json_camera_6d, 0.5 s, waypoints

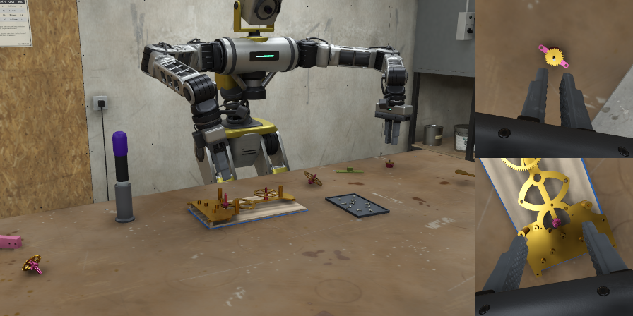R -36 32 1206, 25 92 31, 25 25 -94, 60. L 508 -58 1624, 1 97 25, -60 -20 77, 15. Base. Camera 450, -1 -97 -25
{"right": {"position": [-0.036, 0.032, 1.206], "rotation": [0.935, -0.315, 0.166, 0.249, 0.247, -0.936], "gripper": 0.060}, "left": {"position": [0.508, -0.058, 1.624], "rotation": [-0.799, 0.157, -0.581, -0.602, -0.199, 0.773], "gripper": 0.015}, "base": [0.000, 0.000, 0.000]}

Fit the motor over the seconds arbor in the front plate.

{"right": {"position": [-0.036, 0.032, 1.207], "rotation": [0.935, -0.311, 0.170, 0.252, 0.246, -0.936], "gripper": 0.060}, "left": {"position": [0.509, -0.016, 1.637], "rotation": [-0.737, 0.175, -0.652, -0.675, -0.183, 0.714], "gripper": 0.015}, "base": [0.000, 0.000, 0.000]}
